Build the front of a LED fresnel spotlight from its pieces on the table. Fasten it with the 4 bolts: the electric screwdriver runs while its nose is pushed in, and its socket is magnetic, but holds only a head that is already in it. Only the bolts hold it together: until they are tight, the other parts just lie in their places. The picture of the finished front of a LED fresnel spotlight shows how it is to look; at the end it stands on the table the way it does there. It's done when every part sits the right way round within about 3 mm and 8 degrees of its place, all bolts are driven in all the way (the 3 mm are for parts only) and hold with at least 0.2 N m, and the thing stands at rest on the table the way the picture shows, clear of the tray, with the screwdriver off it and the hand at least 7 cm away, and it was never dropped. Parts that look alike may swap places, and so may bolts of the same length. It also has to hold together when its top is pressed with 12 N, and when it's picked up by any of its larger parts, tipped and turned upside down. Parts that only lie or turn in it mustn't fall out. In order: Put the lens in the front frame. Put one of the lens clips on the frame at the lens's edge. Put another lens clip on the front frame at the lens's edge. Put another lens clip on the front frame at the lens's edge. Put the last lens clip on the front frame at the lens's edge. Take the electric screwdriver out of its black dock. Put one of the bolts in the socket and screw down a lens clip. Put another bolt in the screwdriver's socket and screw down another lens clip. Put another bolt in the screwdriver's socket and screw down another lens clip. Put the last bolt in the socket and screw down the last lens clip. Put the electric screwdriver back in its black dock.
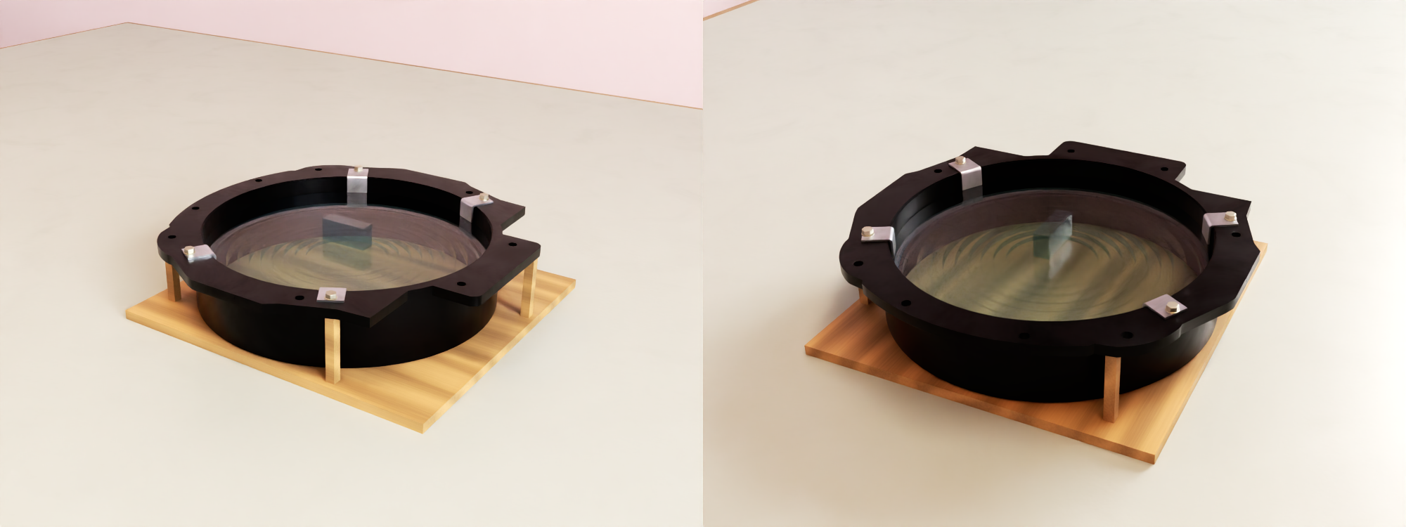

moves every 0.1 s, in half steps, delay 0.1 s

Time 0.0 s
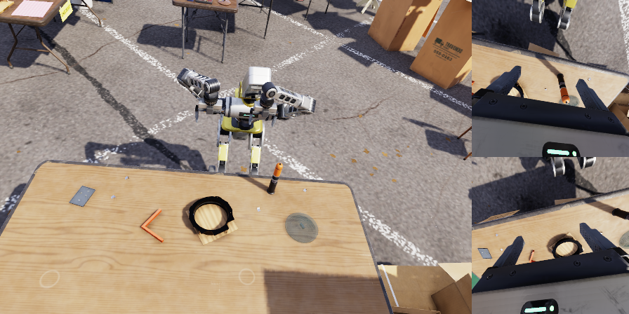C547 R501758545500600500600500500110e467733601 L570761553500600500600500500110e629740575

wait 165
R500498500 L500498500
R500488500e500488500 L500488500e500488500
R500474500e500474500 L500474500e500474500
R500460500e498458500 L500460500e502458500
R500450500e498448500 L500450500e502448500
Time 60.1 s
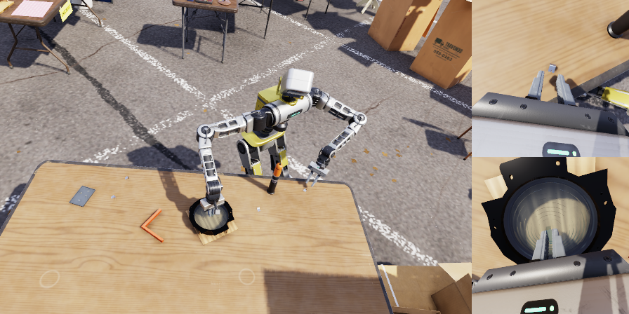C547 R514838459501600498414500450009e498764528 L654841522466582454419500559026e721774596

R500502500
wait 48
R496500503
R488502512e494508515
R477502521
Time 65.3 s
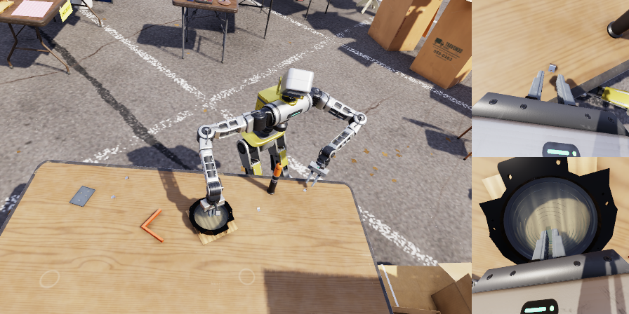C547 R514838459500600500414500450009e498764527 L654841522466582454419500559026e721774596

R463502536
R456502543
R456502543
R457502540
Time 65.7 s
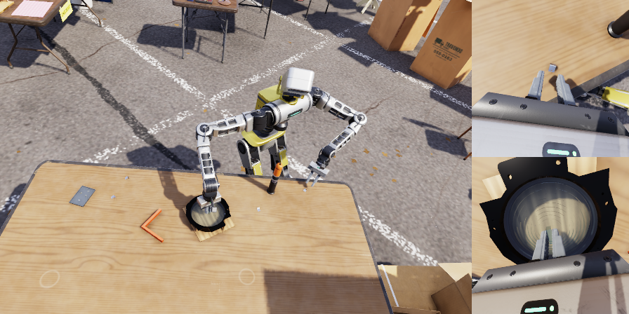C547 R508838464501600499414500449009e496765533 L654841522466582454419500559026e721773596

R457502540e486508544
R455502541
R457502540
R458500542
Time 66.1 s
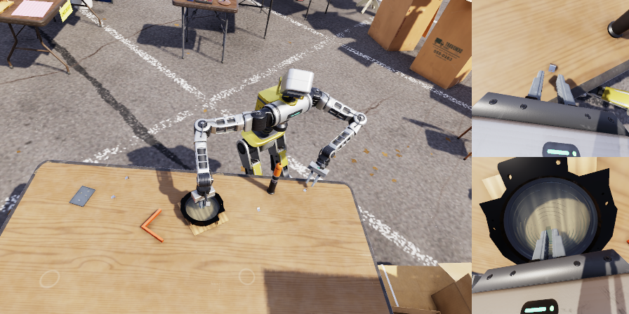C547 R501838470501600500414500449009e493766541 L654841522466582454419500559026e721774596

R458500542e492506544
R457500540
R459502540
R458502542
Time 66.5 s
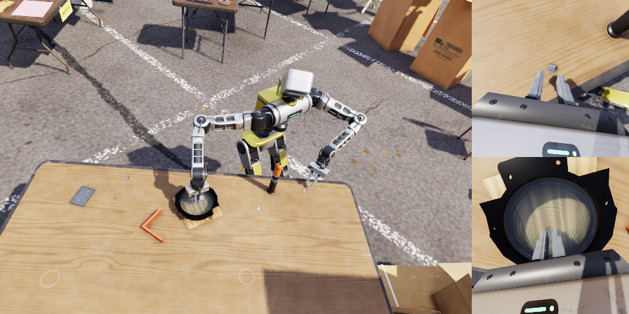C547 R493838479501600499414500449009e492767550 L654841522466582454419500559026e721774596

R456502543
R454500543e499504538
R456500543
R457500540
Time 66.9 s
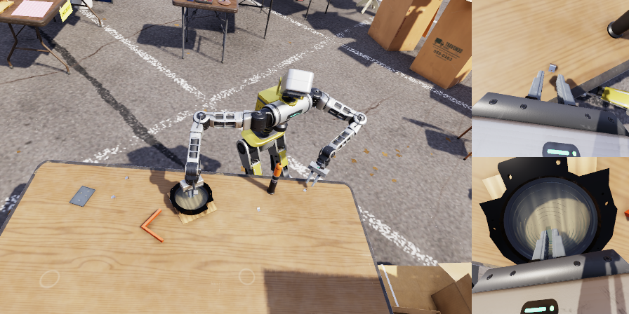C547 R485838487501600499414500449009e491766557 L654841522466582454419500559026e721773596

R459502540
R463500538
R470500531
R479500521
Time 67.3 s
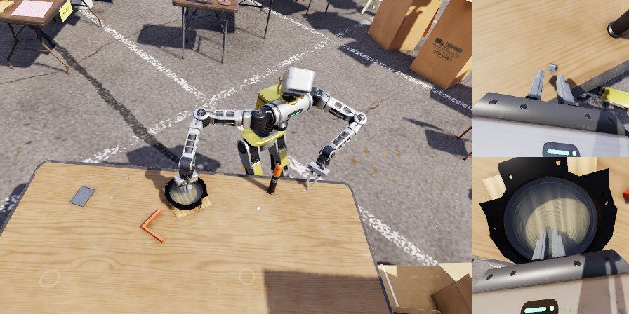C547 R477838494501600499414500449009e491766563 L654841522466582454419500559026e721773596

Re501508508
hold
R495500505
hold
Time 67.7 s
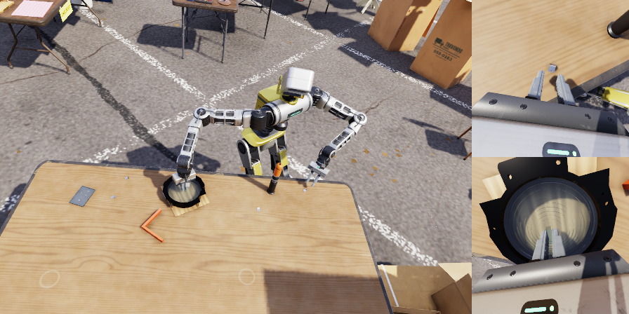C547 R475838496501600499414500449009e491767564 L654841522466582454419500559026e721773596

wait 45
R495504505500502500521
hold
hold
hold
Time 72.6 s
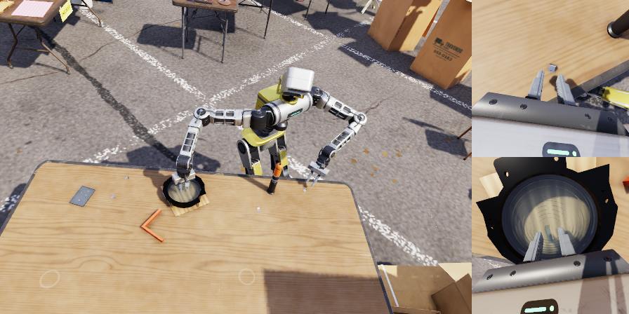C547 R475838496501600500413500450030e491767564 L654841522466582454419500559026e721773596

hold
R500492498
R500480498
R511462492500490500500
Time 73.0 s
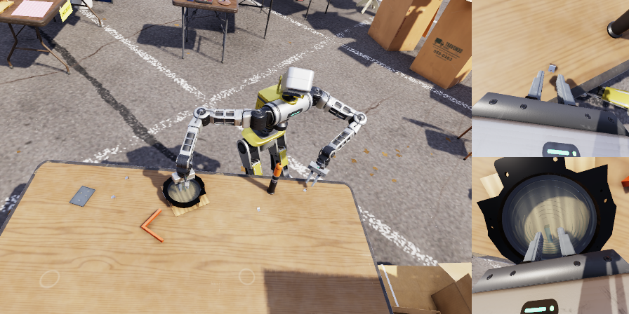C547 R474837496501600499413500450030e491767565 L654841522466582454419500559026e721773596

R526446484500478500500
R550450469500458500500e498486484
R574468451500440500500
R589486441500428500500
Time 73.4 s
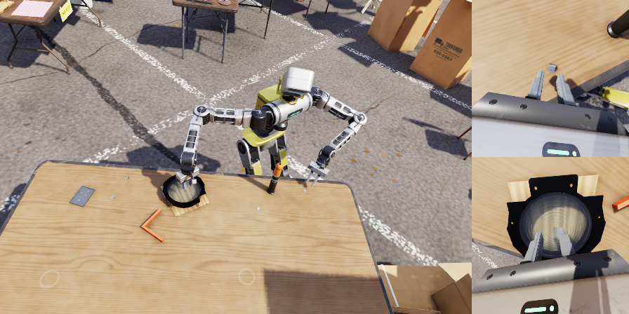C547 R482828491501600499426500432030e491763563 L654841522466582454419500559026e721773596

R590496439500424500503e502498441
R591500443500424500500
R591500443500426500496
R595500446500424500500e513500432
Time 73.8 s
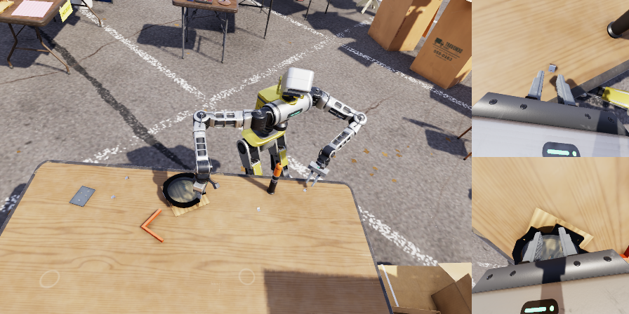C547 R501827479500600500473500404031e491762551 L654841522466582454419500559026e721773596

R600498451500422500500
R602498463500420500500
R606502477500420500500e518498441
R607500489500422498500
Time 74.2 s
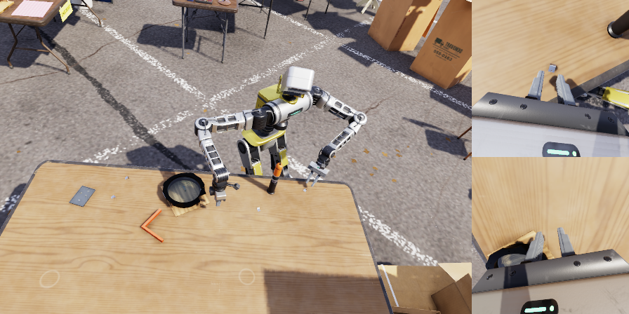C547 R523826470500600500531500405029e494761537 L654841522466582454419500559026e721773596

R609500501500422500503
R609498511500422500500
R608498519500424500495
R606500523500426498500
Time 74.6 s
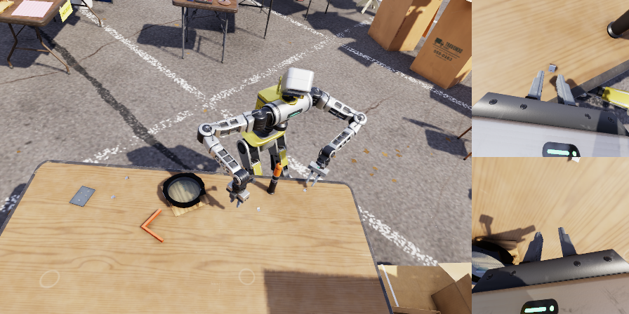C547 R546826470500600500578500437032e499760526 L654841522466582454419500559026e721773596

R604506524500426498500
R600516524500426498500
R596526523500428500500
R577536519500442500500e547498447
